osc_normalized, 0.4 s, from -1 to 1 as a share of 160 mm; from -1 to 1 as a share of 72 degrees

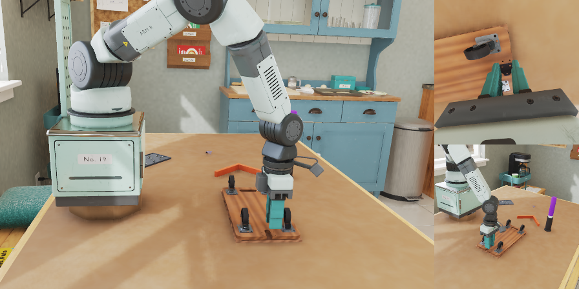R 407 -218 50, 1 0 -100, -4 -100 0, 22. Camera 144 -1026 453, 14 95 -26, 99 -14 4

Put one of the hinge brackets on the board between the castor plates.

[0.001, -0.001, -0.099, 0.000, 0.000, 0.000, 1.00]
